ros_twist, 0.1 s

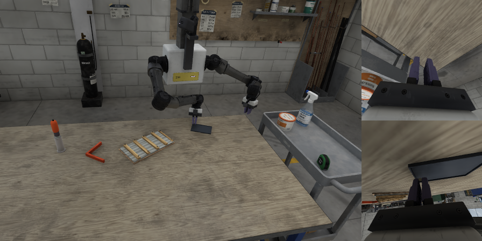R 370 -4 38, 51 -22 -83, 42 91 2, 6. L 447 371 139, 0 0 -100, -88 -47 0, 14. Base. Camera 1700 -562 969, -80 27 -54, 28 96 6

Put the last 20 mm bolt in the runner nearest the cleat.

right_twist: {linear: {x: 0.094, y: -0.143, z: 0.033}, angular: {x: 0.46, y: 0.40, z: -0.18}}
right_gripper: {position: 0.000}
left_twist: {linear: {x: 0.000, y: 0.000, z: 0.000}, angular: {x: 0.00, y: 0.00, z: 0.00}}
left_gripper: {position: 0.014}
cmd_vel: {linear: {x: 0.000, y: 0.000}, angular: {z: 0.00}}
